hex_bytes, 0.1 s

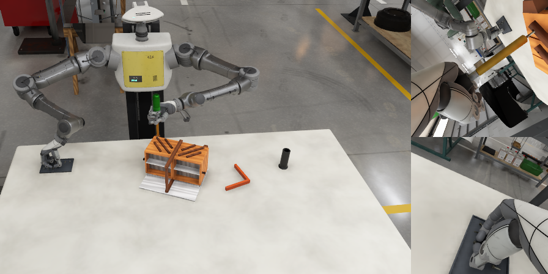R -676 1323 1461, 10 98 -20, -99 9 -5, 0, tips 18 40 122, 19 61 124, 7 47 80, -11 44 71. L -191 1042 1462, -31 5 -95, 95 -5 -31, 0, tips 22 -64 115, 22 -41 73, 6 -39 73, -10 -36 67. Base. Camera 1333, 3 60 80, 100 -5 0

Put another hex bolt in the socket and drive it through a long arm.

800800800800800800FFF800800800800800800800800800800800800804805800800800800FFF800800800800800800800800800800800800800800800
